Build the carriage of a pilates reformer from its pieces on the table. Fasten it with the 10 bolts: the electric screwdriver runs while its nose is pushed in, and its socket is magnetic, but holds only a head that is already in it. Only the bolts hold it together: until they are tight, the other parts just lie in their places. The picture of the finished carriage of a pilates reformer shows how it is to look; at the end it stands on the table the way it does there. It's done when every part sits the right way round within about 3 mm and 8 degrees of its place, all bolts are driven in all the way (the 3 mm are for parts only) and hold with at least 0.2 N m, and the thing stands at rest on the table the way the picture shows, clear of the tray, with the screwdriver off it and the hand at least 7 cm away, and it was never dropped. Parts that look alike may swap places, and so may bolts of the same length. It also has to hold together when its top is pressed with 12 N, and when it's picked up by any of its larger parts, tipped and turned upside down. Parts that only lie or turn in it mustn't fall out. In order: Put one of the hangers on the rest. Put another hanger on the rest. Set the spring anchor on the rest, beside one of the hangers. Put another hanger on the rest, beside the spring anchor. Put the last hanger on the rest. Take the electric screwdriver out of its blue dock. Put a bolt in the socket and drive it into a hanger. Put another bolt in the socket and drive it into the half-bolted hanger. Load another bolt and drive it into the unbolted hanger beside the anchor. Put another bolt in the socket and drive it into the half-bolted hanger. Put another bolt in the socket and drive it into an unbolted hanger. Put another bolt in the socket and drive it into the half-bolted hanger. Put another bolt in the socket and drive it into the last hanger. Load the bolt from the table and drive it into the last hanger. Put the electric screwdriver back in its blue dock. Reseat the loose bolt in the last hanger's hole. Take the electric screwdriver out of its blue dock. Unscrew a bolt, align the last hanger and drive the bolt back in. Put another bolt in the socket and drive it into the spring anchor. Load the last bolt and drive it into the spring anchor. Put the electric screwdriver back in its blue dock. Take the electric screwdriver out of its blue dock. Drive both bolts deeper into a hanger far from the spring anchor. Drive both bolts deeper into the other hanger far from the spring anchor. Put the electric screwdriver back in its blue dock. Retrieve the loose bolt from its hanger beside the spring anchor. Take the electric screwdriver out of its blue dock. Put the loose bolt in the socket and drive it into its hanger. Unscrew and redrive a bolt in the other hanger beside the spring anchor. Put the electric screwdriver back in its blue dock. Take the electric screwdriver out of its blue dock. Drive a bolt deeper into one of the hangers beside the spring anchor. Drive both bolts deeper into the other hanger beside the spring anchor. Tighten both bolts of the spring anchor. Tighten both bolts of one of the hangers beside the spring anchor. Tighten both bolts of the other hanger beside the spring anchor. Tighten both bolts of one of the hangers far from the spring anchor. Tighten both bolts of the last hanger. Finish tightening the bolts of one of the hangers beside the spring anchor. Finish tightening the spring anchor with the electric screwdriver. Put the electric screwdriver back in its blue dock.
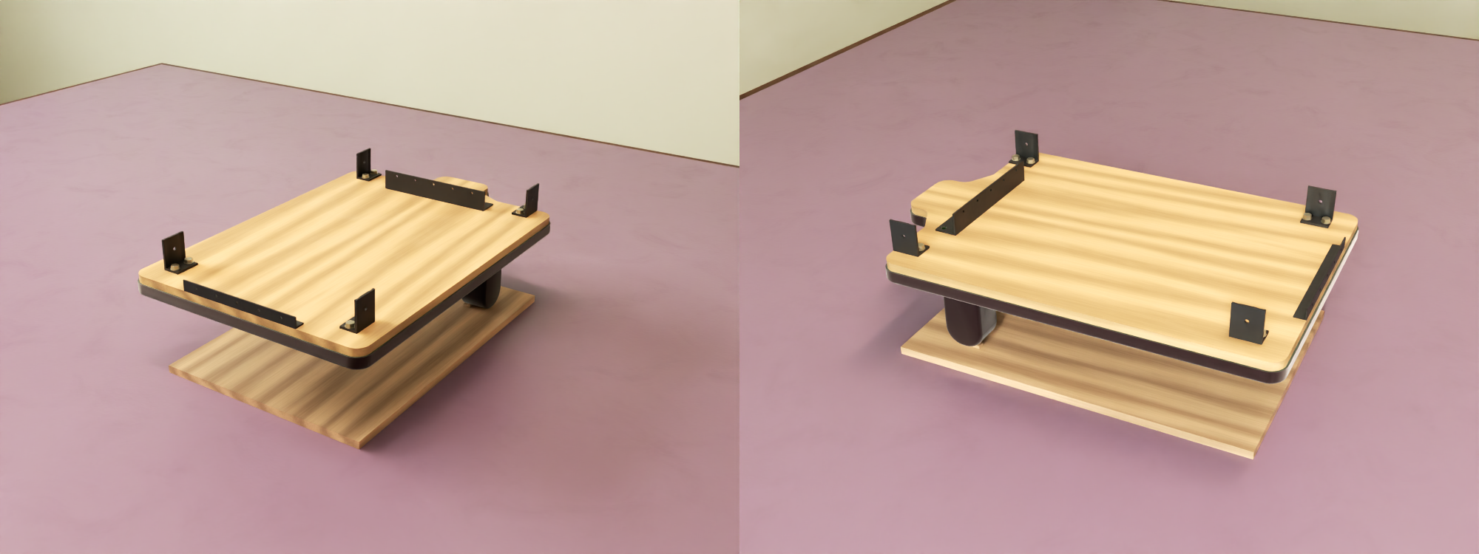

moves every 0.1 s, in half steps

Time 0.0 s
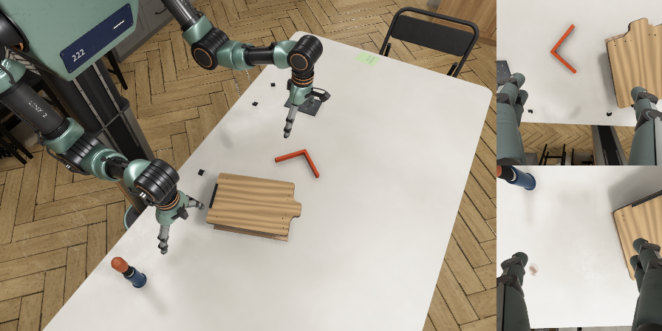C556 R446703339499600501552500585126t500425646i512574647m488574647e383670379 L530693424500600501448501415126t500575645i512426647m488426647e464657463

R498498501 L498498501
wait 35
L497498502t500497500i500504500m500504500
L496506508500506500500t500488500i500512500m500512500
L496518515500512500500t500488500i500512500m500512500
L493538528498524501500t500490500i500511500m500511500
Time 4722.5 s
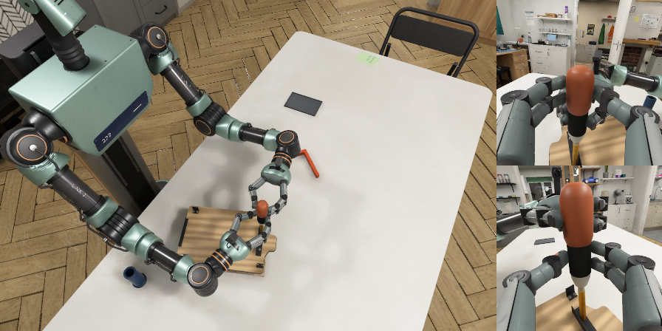C556 R499721353566501575575501434022t500480645i512520646m488520646e392724350 L502709355464500407407498536028t500523645i512478646m488478646e455721451

R498498501500494500500t500512496i500489497m500490497 L497498502500496500500
R500498500500488500500t500499500i500501500m500501500 L495498504500490500500
R500496500500488500500t500498500i500502500m500502500 L495496504500490500500
Rt500498500i500503500m500503500
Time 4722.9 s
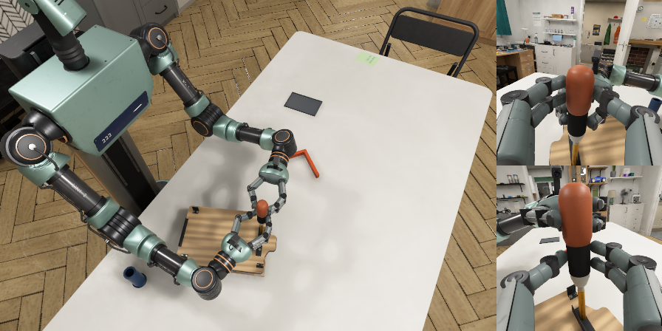C556 R499721352561501579579501439028t500477645i512521647m488522646e395721348 L501709356469500405405498531028t500523644i512478646m488478646e452724452

R498494504t500498500i500504500m500504500 L498494501
Rt500492500i500508500m500508500
R497494502t500492500
Rt500494500 L497492502
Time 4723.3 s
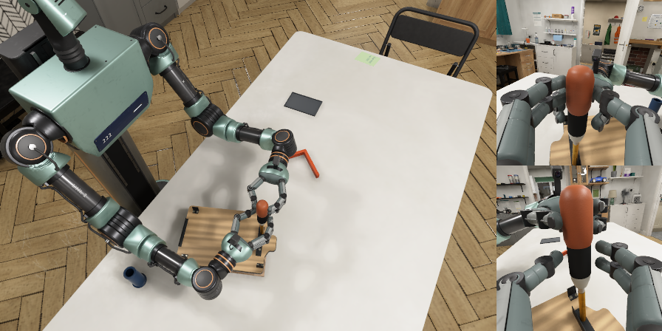C556 R499721353561501579579501439042t500470646i512529647m488529646e395721348 L501709356469500405405498531028t500523644i512478646m488478646e452724452

R498494501t500498500 L497490502
R498494501
R497492502 L498490501
R497494502 L498492501
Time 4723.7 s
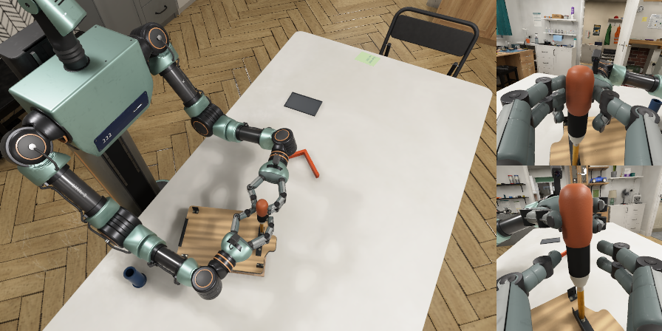C556 R499720353561501579579501439044t500469646i512530647m488530646e395721348 L501708356469500405405498531028t500523644i512478646m488478646e452724452

R497494502500504500500 L498492501500502500500
R497492502500506500500 L498490501500506500500
R497492502500508500500 L500490500500508500500
R497492502500508500500 L500490500500508500500
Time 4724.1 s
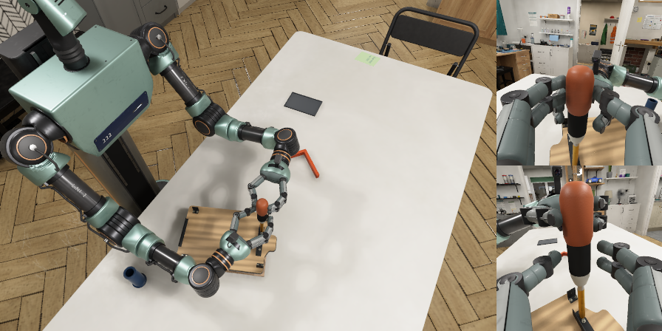C556 R499719353565501576576501435044t500469646i512530647m488530646e393722349 L502707356466500406406497534028t500523644i512478646m488478646e454722451

R497494502
hold
hold
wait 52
R497498500 L497496500
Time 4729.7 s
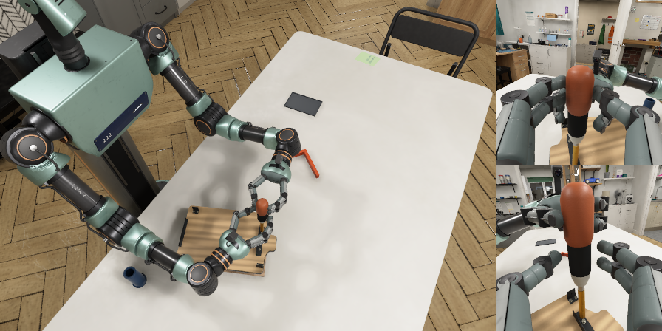C556 R499718353566501575575501434044t500469646i512530647m488530646e392723350 L502707356464500407407497536028t500523644i512478646m488478646e455721451

R498498494499502498500 L498496494
R497500485 L495496486
R495500476 L493498478
R493498470497500500500 L493498470
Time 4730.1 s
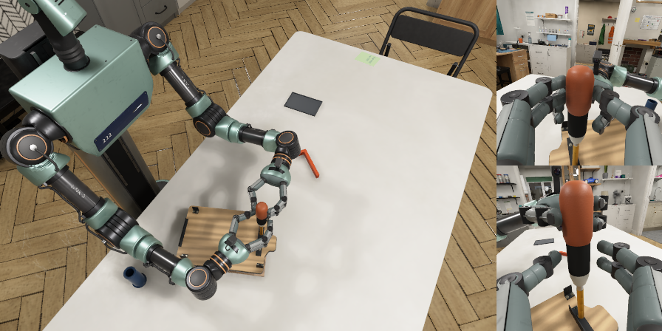C556 R499719349566501575575500434044t500469646i512530647m488530646e392723348 L501707352464500407407497536028t500523644i512478646m488478646e455720449

R493498468 L495498466
R493500468 L493498468
R493498468 L495500469
R493498470t500505500i500495500m500495500 L495496469
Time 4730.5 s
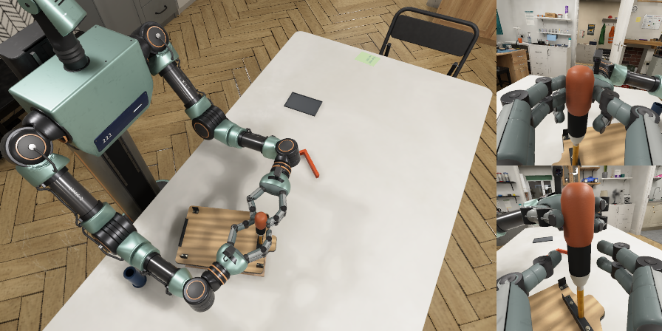C556 R498719342566501575575500434044t500469646i512530647m488530646e392720343 L500707345464500407407497536028t500523644i512478646m488478646e455718444

R496498478 L495496476
R495498484t500505500i500495500 L495496486
Rt500505500i500495500m500496500 L496496495
Rt500505500i500495500m500496500
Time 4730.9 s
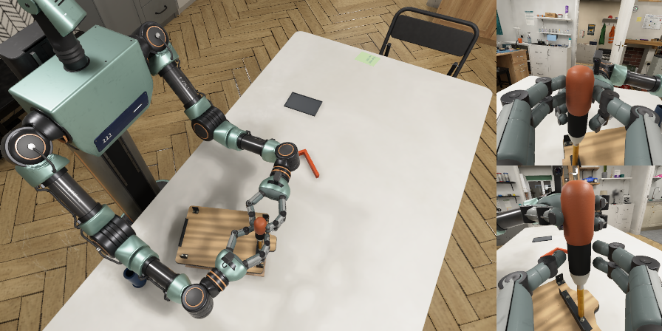C556 R497719339566502575575500434031t500476646i512523647m488524646e393719340 L500707342464500407407497536028t500523644i512478646m488478646e455716441

R500496503t500505500i500495500m500496500
Rt500505500i500495500m500496500
Rt500501500i500500499m500496501
Rm500499500
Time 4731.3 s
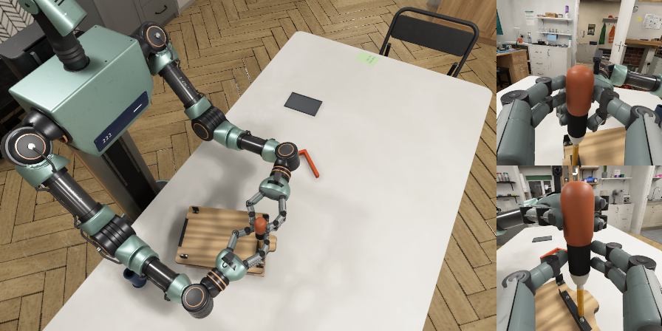C556 R497719339566502575575500434027t500478646i512522647m488521647e393719340 L500707342464500407407497536028t500523644i512478646m488478646e455716441

Rt500511496i500491497m500494498 Li500526489
Rt500524490i500481494m500484494
Rt500534482i500473489m500475489
Rt500534482i500473489m500475489
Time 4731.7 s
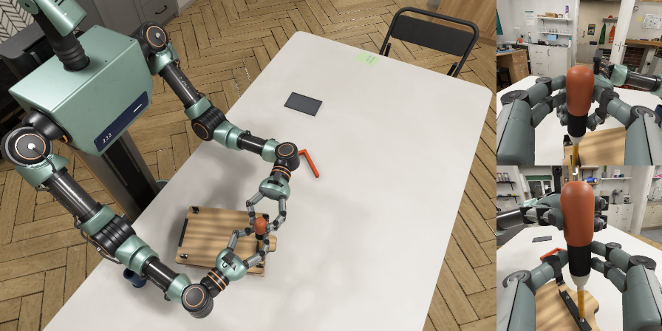C556 R497719339566502575575500434023t500480645i512520646m488520646e393719340 L500707342464500407407497536028t500523644i512478646m488478646e455716441

Rt500533482m500475489
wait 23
Rt500532483
hold
hold
hold
hold
hold
hold
hold
hold
Rm500474489
hold
Ri500473488
hold
hold
hold
Lt500469485
hold
hold
hold
hold
hold
hold
hold
Rm500474488
R497498500 L496498501
R496498498
R496500498 L497500500
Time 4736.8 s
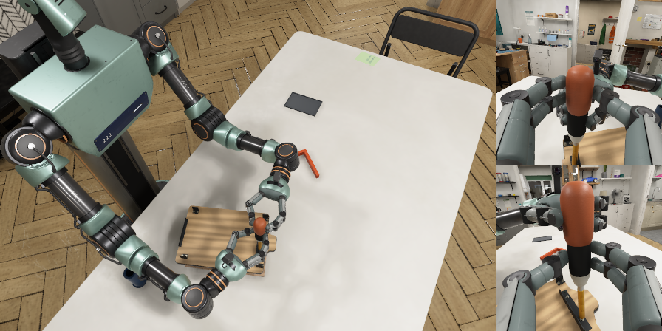C556 R497719338566502575575500434023t500480645i512520646m488520646e393719340 L500707341464500407407498536028t500523644i512478646m488478646e455716441

hold
R498500501 L497500502
R498500504
R497502502 L497500502
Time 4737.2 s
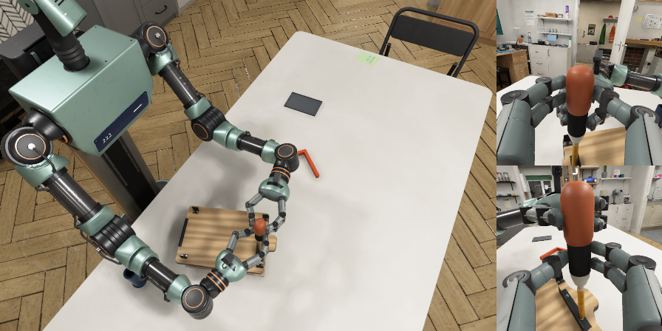C556 R497720338566502575575499434023t500480645i512520646m488520646e393719340 L500708341464500407407497536028t500523644i512478646m488478646e455716441

L497502502
R498502501 L498502501
R500502503 L497502502
L497502502
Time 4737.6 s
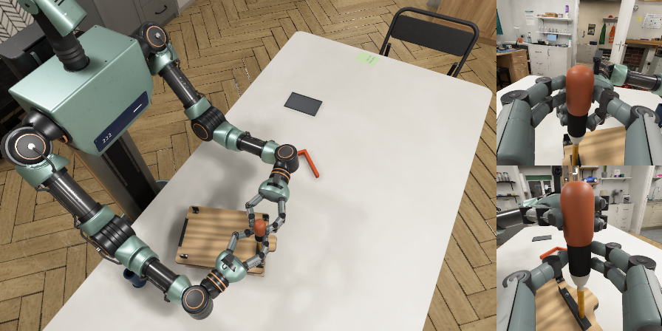C556 R497721338566501575575500434023t500480645i512520646m488519646e393719340 L500709341464500407407498536028t500523644i512478646m488478646e455716441

R498502504 L498502504
R498504501 L498504501
R498506501 L498506501
R498510501 L498510501
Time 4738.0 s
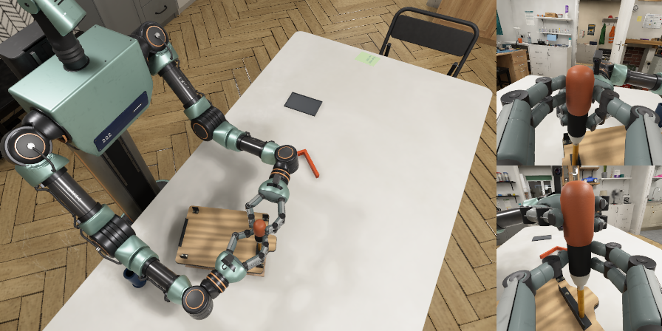C556 R497722338566501575575499434022t500480645i512520646m488519646e393718340 L499710341464500407407498536028t500523644i512478646m488478646e455716441

R498510501 L500510503
hold
R500500503t500531484i500472488 L500502503t500468484
R501494502 L500496503
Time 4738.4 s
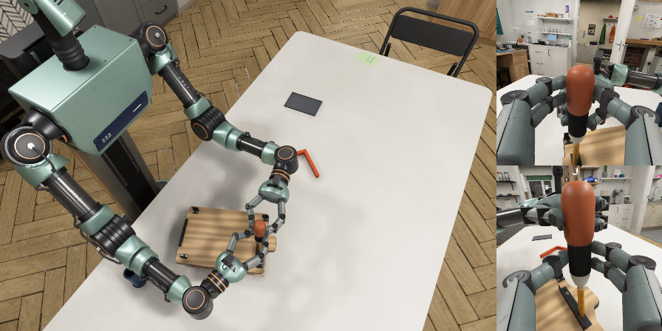C556 R497722339566501575575499434022t500481645i512520646m488520646e393718340 L500710341465500406407498535028t500523645i512479646m488479646e455716441

R498490501500500500500 L500492503
L500492503
R498492501
hold
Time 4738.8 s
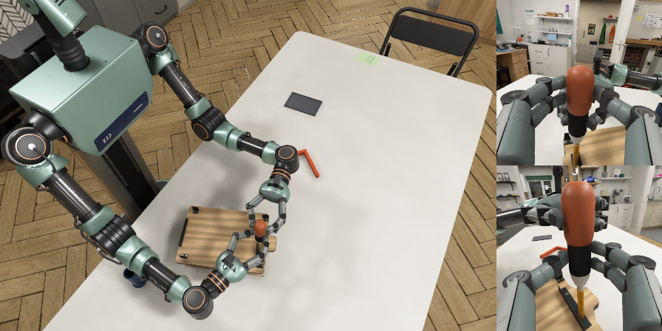C556 R497722339566501575575500434022t500480645i512520646m488520646e393719340 L500710341464500407407497536028t500523645i512479646m488479646e455716441

hold
L497496502
hold
hold
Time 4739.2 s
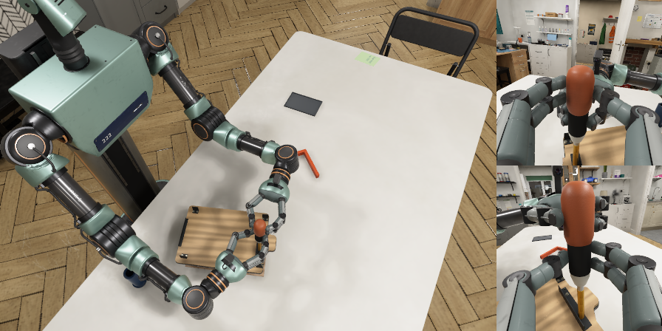C556 R497721339566501575575500434022t500480645i512520646m488520646e393719340 L500709341464500407407497536028t500523645i512479646m488479646e455716441

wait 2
Rt500526488i500477491m500479491
R498498501500494500500t500510496i500491497m500492497 L497498502500496500500
R500498500500488500500t500499500i500501500m500501500 L497498502500490500500
R498496501500490500500t500498500i500502500m500502500 L497496502500490500500i500525490
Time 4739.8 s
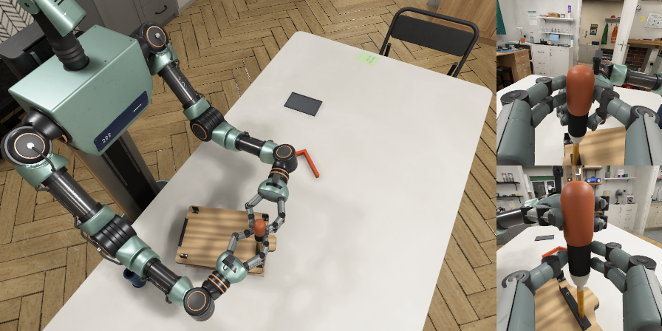C556 R497721338563501577577500437025t500479645i512521646m488520646e395716339 L500709341467500405405497533028t500523645i512479646m488479646e453718441

Rt500498500i500503500m500503500 L498496504
Rt500497500i500504500m500504500 L497494502
R500496503t500492500i500508500m500508500
R500494503i500506500 L497492502
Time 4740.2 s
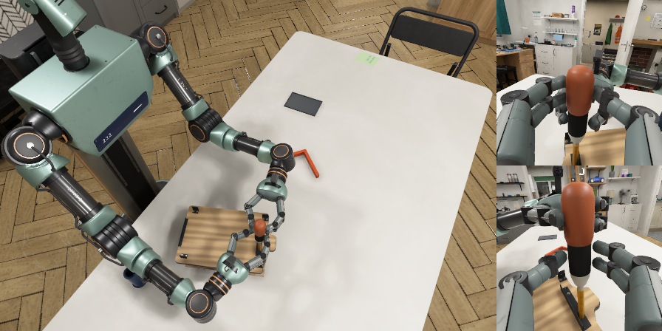C556 R497721338562501579579500438034t500475645i512526646m488525646e396716338 L499709341469500405405497530028t500523645i512478646m488478646e452719442

hold
R498494504 L497490502
R498492504t500499500
L497490502
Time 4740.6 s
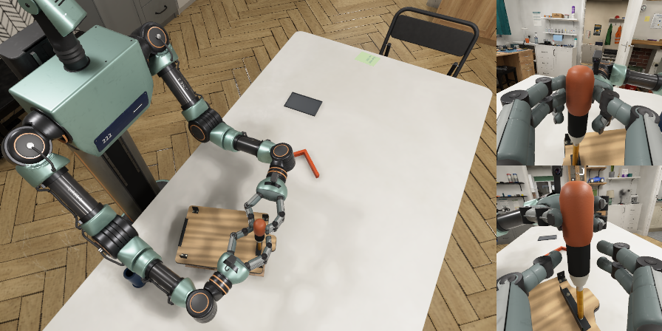C556 R497720339562501579579500438043t500469645i512529647m488530646e396716338 L499708341469500405405497531028t500523644i512478646m488478646e452719442

R497492502 L498492504i500526489
R497492502500502500500 L500492503500502500500
R497492502500506500500 L500490503500506500500
R497492502500508500500 L500490503500508500500
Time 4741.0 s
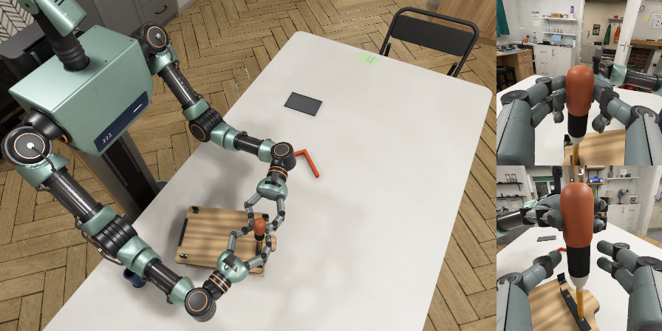C556 R497719339563501577577500437044t500469645i512530647m488530646e395717339 L499707342468500405405497532028t500523644i512478646m488478646e453718442

R497492502500508500500 L500490503499508498500
R497492502
R497496502 L498494501500502500500
L498496501
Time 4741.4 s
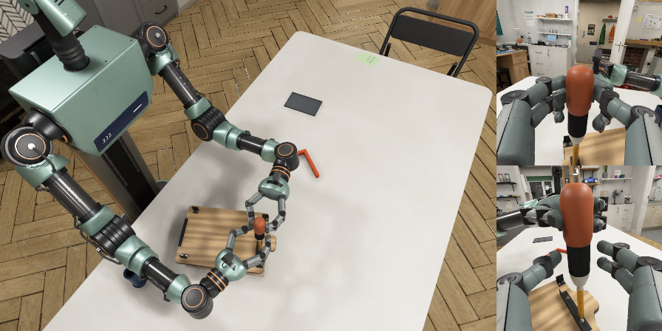C556 R497718339566501575575500434044t500469645i512530647m488530646e393718340 L499707342464500407407498536028t500523644i512478646m488478646e455716441

hold
hold
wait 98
R499498508 L499496508
R502498516 L501496514
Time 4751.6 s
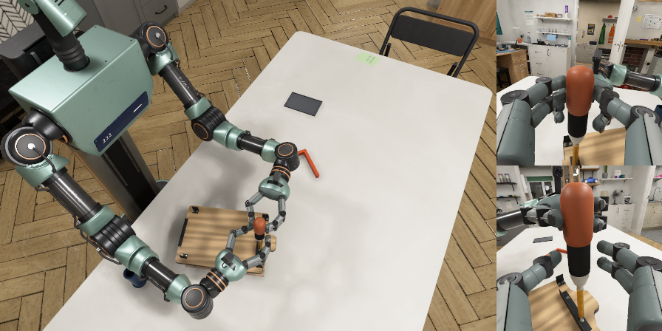C556 R497718339566501575575500434044t500469645i512530647m488530646e393719340 L500707342464500407407498536028t500523644i512478646m488478646e455716441

R502498526 L503496525
R503496535501500502500 L504496532
R503498538 L505498536
R505498536 L502498536
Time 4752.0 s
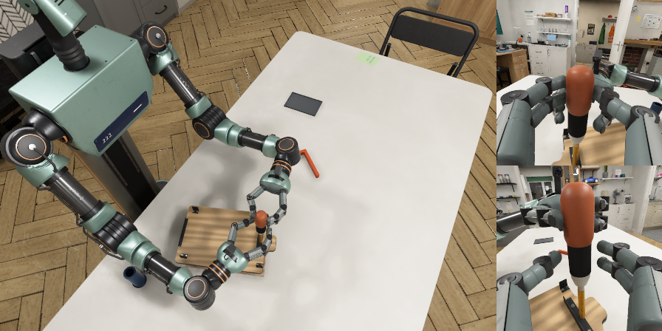C556 R498719345566501575575501434044t500469645i512530647m488530646e393721344 L501707347464500407407498536028t500523644i512478646m488478646e455718445

R505498536 L501498534
R503498535t500503500i500497500m500497500 L502498533
R501498529t500505500i500495500m500496500 L501498529
R501498522m500496500 L501496522
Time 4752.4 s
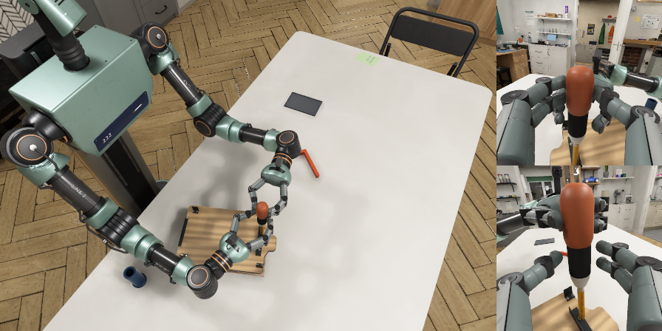C556 R499719351566501575575501434039t500471645i512527646m488528646e393723349 L502707354464500407407497536028t500523644i512478646m488478646e455721449

R500500513t500505500i500495500m500496500 L500498513
Rt500505500i500495500m500496500
Ri500495500m500496500
Rt500504500i500495500m500496500
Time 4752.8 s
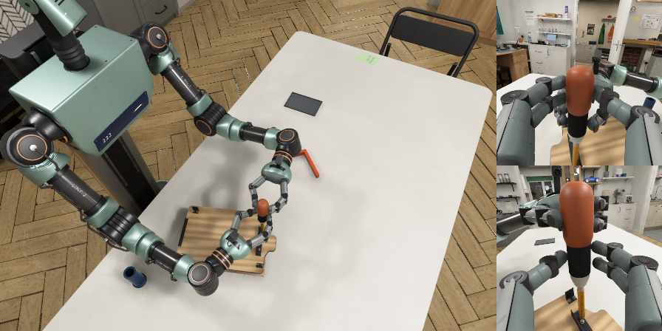C556 R500719353566501575575501434029t500477645i512522647m488524646e393723350 L502707355464500407407497536028t500523644i512478646m488478646e455721450

Rt500499500i500499500m500496500
Rt500499500i500501500m500496500
Rm500496500
Rt500506498i500495498m500497499
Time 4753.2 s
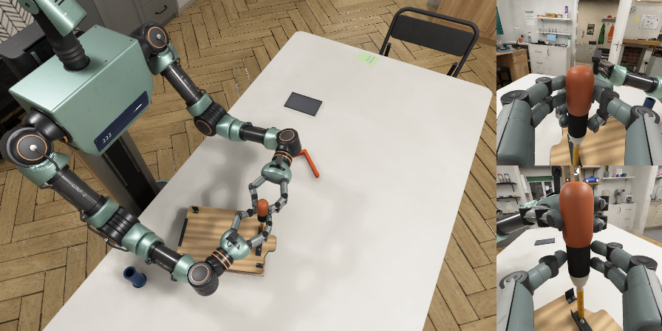C556 R500719353566501575575501434028t500476646i512522647m488520647e393723350 L502707355464500407407497536028t500523644i512478646m488478646e455721450

Rt500519493i500485495m500488496
Rt500530486i500476491m500478491
Rt500532483i500474489m500474489
Rt500532483i500474489 L497496502
hold
Rt500531484i500474489m500474489
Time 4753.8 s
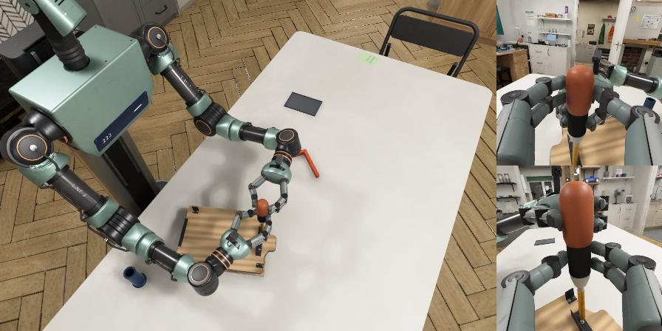C556 R500719353566501575575501434023t500480644i512519646m488519646e393723350 L502707355464500407407498536028t500523645i512478646m488478646e455721450

hold
hold
hold
hold
hold
hold
hold
hold
hold
hold
hold
hold
hold
hold
hold
hold
hold
hold
hold
hold
hold
hold
hold
hold
hold
Rm500474488
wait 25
R496498501
R494498499 L496498501
hold
R494500499 L496500501
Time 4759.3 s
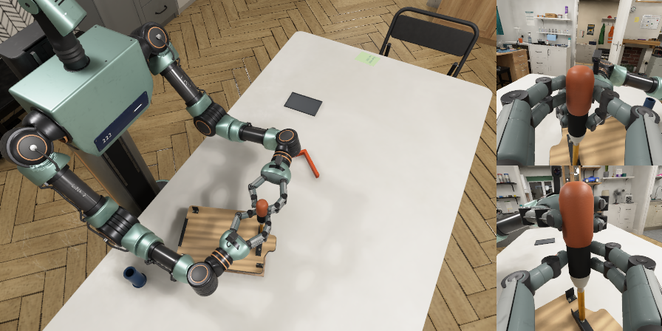C556 R499719353566501575575501434023t500480644i512519646m488519646e392723349 L501707355464500407407497536028t500523645i512478646m488478646e455721450

R496502501 L497500502
L497502502
R498502501
R498502501 L498502501
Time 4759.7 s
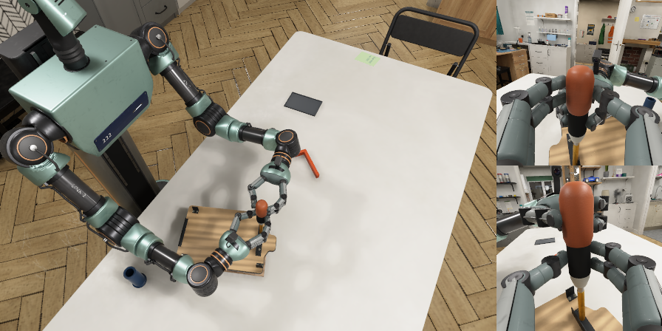C556 R499720352566501575575501434023t500480644i512519646m488519646e392724349 L501708355464500407407497536028t500523645i512478646m488478646e455721450

R497502502
R496502501 L498500501
L497500502
R497502500i500473488 L497500502
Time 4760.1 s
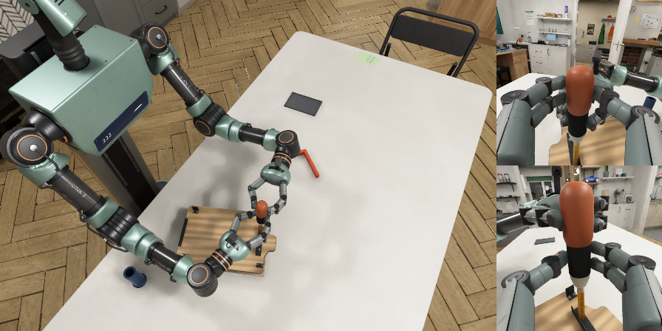C556 R499721352566501575575501434023t500480644i512519646m488519646e392724349 L501709355464500407407497536028t500523645i512478646m488478646e455721450

R498506501 L497504502
R498510501 L500508503
R498512501 L500510503
R497514500 L501510502
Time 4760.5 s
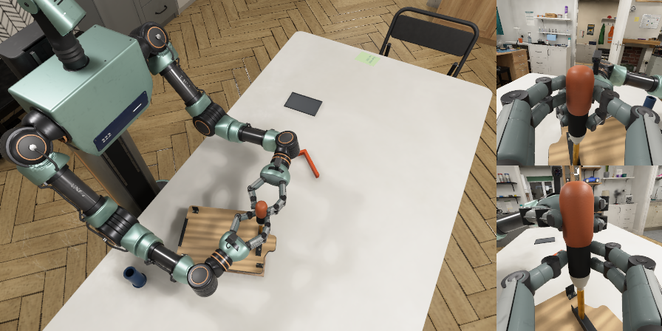C556 R499722353566501575575500434023t500480644i512519646m488519646e392723350 L501710355464500407407498536028t500523645i512478646m488478646e455721450

hold
R498508497
R496504498t500530485 L501502502
R496500498 L500498500
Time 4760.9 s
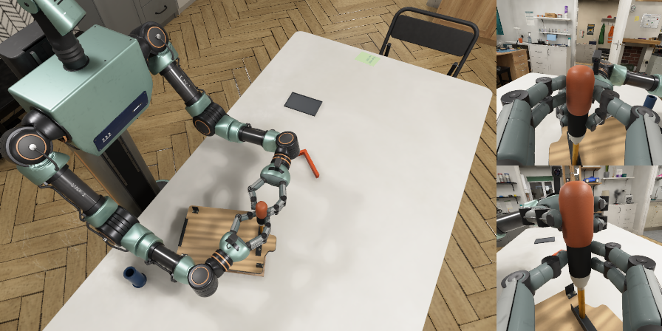C556 R499722353566501575575501434023t500480644i512519646m488519646e392723349 L501710355464500407407498536028t500523645i512479646m488479646e455721450

R496494501
L498494501i500525490m500525490
R496498501
hold
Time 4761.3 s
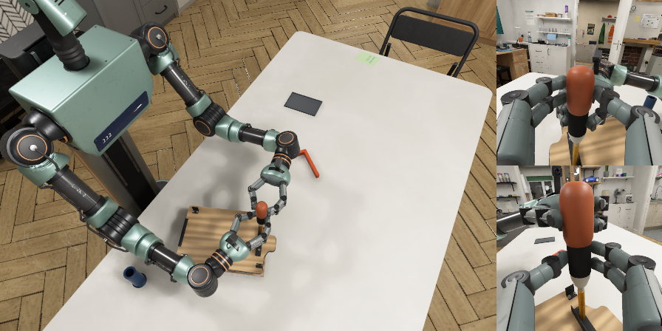C556 R499722352566501575575501434023t500480644i512520646m488519646e392724349 L501710355464500407407497536028t500523645i512479646m488479646e455722450

R496496501
hold
L498496504
hold
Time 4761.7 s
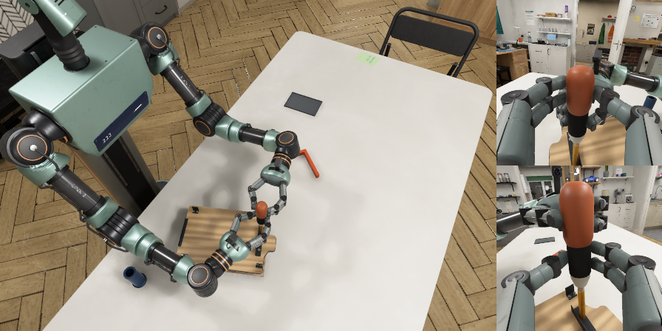C556 R499722352566501575575501434023t500480644i512520646m488519646e392724350 L501710355464500407407498536028t500523645i512479646m488479646e455722450

hold
hold
R497498500500498500500t500519493i500483494m500483494 L498496501500498500500
R497498500500492500500t500503499i500497499m500497499 L497496502500492500500
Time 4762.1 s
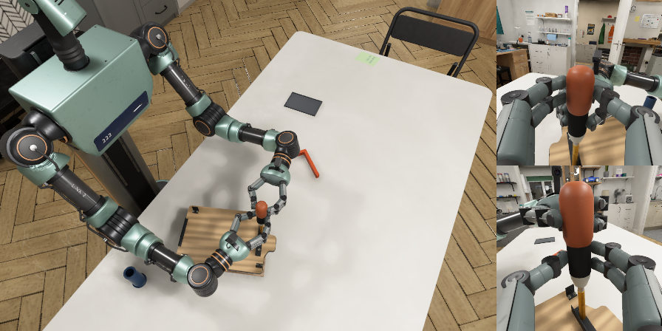C556 R499721352566501575575501434023t500480644i512520646m488520646e392723349 L501709355465500406406498535028t500523645i512479646m488479646e454722451

R497498500500488500500t500499500i500501500m500501500 L497496502500490500500
Rt500498500i500502500m500502500 L497496502500492500500
R498496501500496500500t500497500i500503500m500503500 Lt500468484
R498496501t500494500i500506500m500506500
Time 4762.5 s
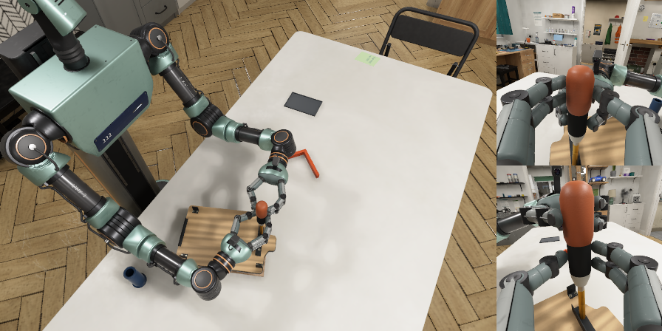C556 R499721352562501579579501438029t500477645i512523647m488522646e395721348 L501709355470500405405497530028t500523644i512478646m488478646e452724452

R498494501t500492500i500508500m500508500 L498494501i500526489m500526489
Rt500494500i500506500m500506500
R497494502 L497492502
R497494502 L497490502
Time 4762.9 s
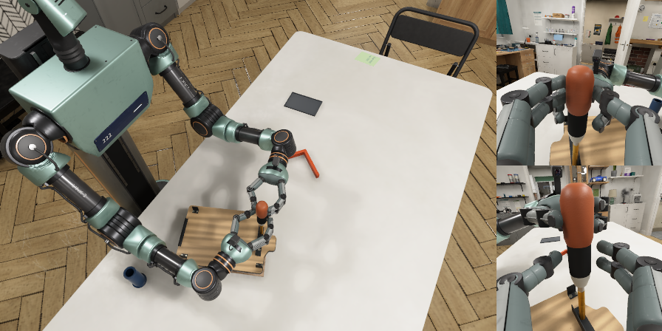C556 R499721352561501579579501439043t500470645i512530647m488529647e395721347 L501709355470500405405497530028t500523644i512478646m488478646e452724452

R497494502 L497490502
R498492501 L498492501
R498492501500502500500 L498492501500502500500
R498492501500504500500 L498490501500504500500
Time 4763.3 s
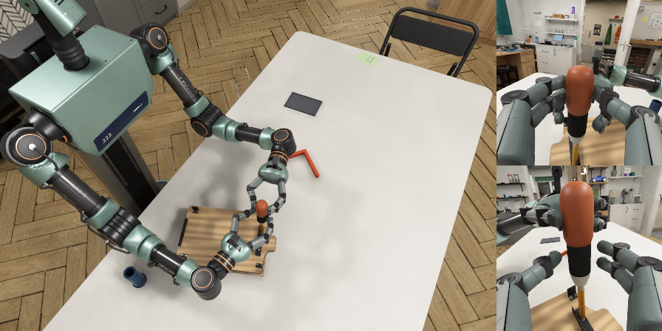C556 R499720352562501579579501438043t500469645i512530647m488530647e395721348 L501708355469500405405497531028t500523644i512478646m488478646e452723451

R497492502500506500500 L498490501500508500500
R497490502500508500500 L498490501500508500500
R497492502500508500500 L500492500500508500500
R497494502 L498494501
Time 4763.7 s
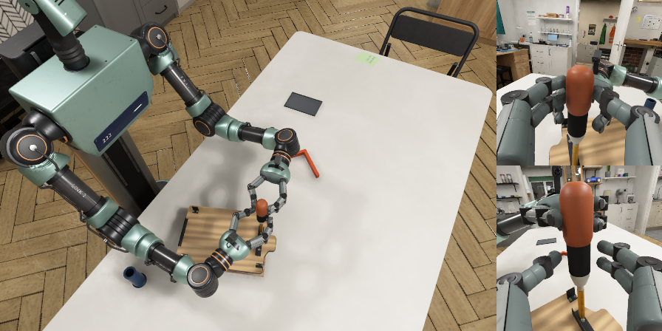C556 R499719352565501576576501435043t500469645i512530647m488530647e392723349 L501707355464500407407497536028t500523644i512478646m488478646e455721450

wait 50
Lt500469485
hold
hold
hold
hold
hold
R496498501
hold
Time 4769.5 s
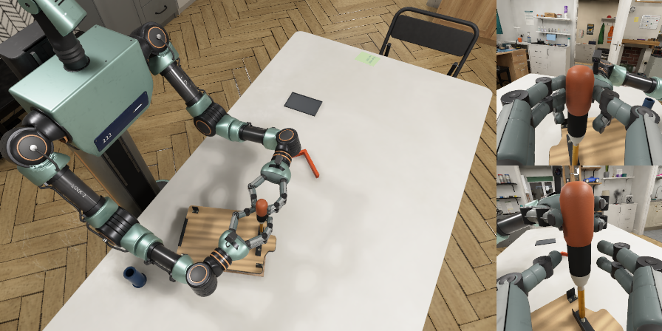C556 R499718352566501575575501434043t500469645i512530647m488530647e392723349 L501706355464500407407497536028t500523644i512478646m488478646e455721450

R496500501t500504500i500495500m500495500 L498498501
R498502501499502498500 L498500501
Ri500495500m500495500
R498500501500500500500t500504500i500495500m500495500 L498498501
